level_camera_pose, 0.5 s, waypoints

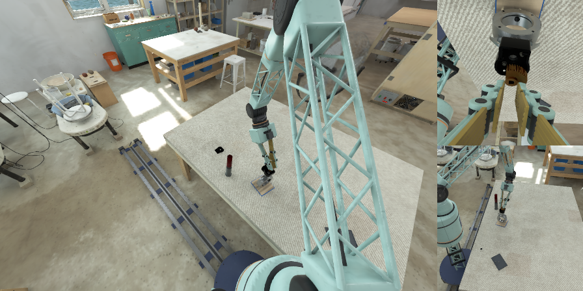R 311 757 484, 33 76 -56, 86 0 51, 19. Base. Head 12 50. Camera 1014, 0 77 64, 100 0 0
R578689371533576444586500551019 B500500500 E500500

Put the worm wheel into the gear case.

R578692371533576444586500550010
